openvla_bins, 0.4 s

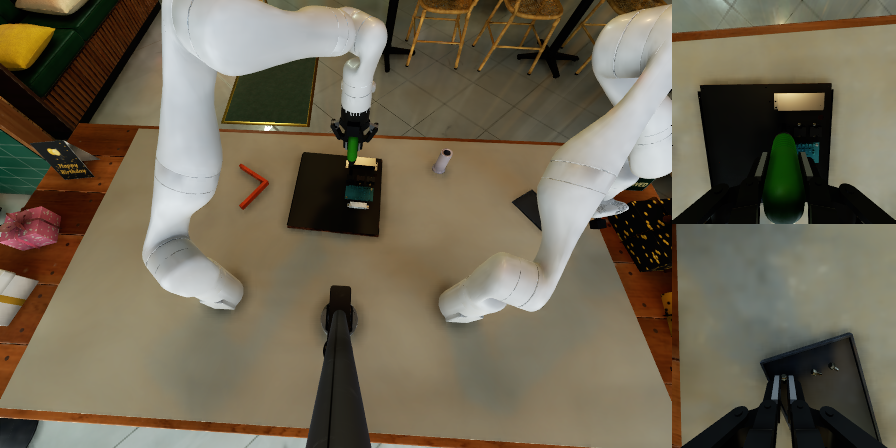R 731 -34 883, 11 39 91, -98 20 3, 6. L 52 -244 819, 1 42 91, 99 11 -6, 31. Camera 805, 0 -45 -89

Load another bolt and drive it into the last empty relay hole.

121 127 127 128 128 128 22 128 128 128 128 128 128 65
